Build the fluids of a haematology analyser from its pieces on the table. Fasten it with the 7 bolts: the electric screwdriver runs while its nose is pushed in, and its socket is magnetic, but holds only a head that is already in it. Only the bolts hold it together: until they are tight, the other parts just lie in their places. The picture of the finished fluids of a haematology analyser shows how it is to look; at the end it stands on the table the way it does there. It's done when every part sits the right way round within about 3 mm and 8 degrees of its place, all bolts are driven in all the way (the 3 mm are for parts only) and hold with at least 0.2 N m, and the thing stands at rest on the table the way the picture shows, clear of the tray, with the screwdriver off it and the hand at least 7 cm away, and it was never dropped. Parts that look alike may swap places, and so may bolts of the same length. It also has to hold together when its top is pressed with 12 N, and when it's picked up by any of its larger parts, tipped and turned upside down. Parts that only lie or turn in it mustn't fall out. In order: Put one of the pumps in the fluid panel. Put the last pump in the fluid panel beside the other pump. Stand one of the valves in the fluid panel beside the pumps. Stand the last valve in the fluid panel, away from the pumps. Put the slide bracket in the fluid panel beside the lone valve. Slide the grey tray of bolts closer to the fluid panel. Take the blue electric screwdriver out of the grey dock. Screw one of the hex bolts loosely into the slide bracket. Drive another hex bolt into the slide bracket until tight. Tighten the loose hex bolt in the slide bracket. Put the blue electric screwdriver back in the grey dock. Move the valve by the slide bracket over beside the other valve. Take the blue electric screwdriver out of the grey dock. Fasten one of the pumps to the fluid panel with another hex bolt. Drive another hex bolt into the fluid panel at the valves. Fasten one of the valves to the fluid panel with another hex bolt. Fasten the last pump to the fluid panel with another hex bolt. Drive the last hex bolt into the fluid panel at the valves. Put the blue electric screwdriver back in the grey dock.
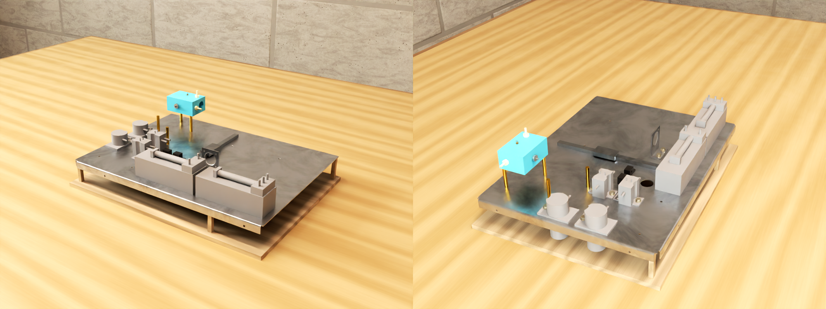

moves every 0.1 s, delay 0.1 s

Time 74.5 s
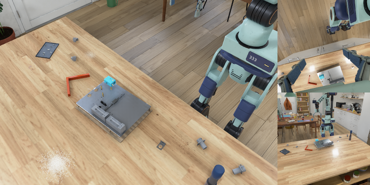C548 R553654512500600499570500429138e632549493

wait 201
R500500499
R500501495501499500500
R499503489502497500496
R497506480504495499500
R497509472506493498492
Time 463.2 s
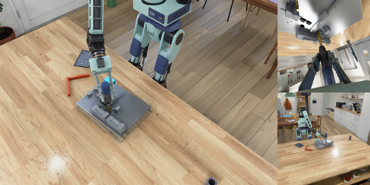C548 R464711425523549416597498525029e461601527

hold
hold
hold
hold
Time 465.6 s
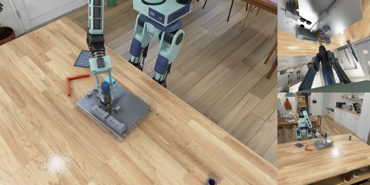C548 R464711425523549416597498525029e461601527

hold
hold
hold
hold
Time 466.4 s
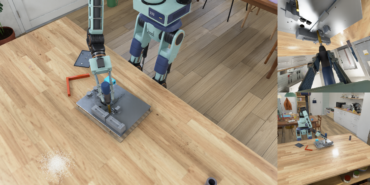C548 R464711425523549416597498525029e461601527

hold
hold
hold
hold
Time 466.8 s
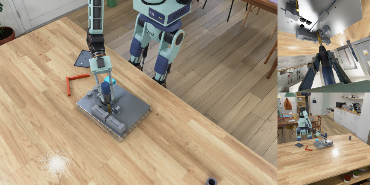C548 R464711425523549416597498525029e461601527

hold
hold
hold
hold
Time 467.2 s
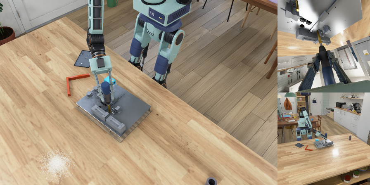C548 R464711425523549416597498525029e461601527

hold
hold
hold
hold
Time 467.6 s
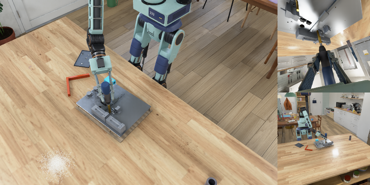C548 R464711425523549416597498525029e461601527

hold
hold
hold
hold
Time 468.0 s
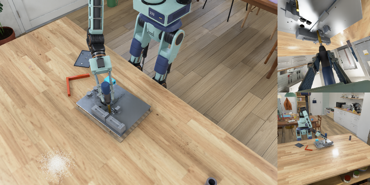C548 R464711425523549416597498525029e461601527

hold
hold
hold
hold
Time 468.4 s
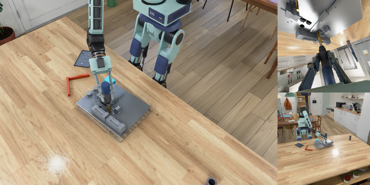C548 R464711425523549416597498525029e461601527

hold
hold
hold
hold
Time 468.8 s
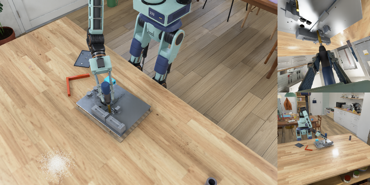C548 R464711425523549416597498525029e461601527

hold
hold
hold
hold
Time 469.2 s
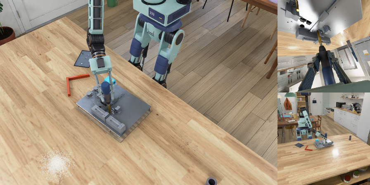C548 R464711425523549416597498525029e461601527

hold
hold
hold
hold
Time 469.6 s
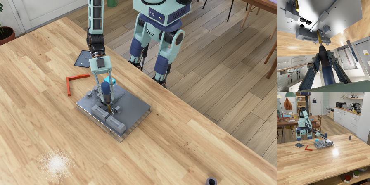C548 R464711425523549416597498525029e461601527

hold
hold
hold
hold
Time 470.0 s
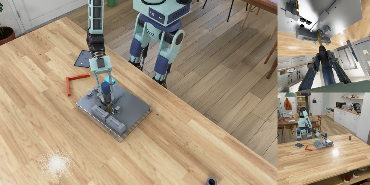C548 R464711425523549416597498525029e461601527

hold
hold
hold
hold
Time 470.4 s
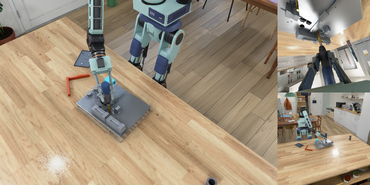C548 R464711425523549416597498525029e461601527

R500497501
R500493501
R500486500
R500480500
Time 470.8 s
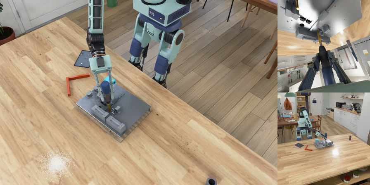C548 R464708425523549416597498525029e462598528

R500475499
R500472501
R498471510500496505500
R495473521500492511500
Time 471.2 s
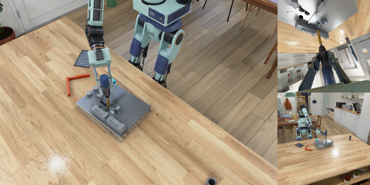C548 R464697426523550416596501527029e465589532

R492480533501489514500
R490489541501487515500
R488495546501487515500
R487499548501487514500
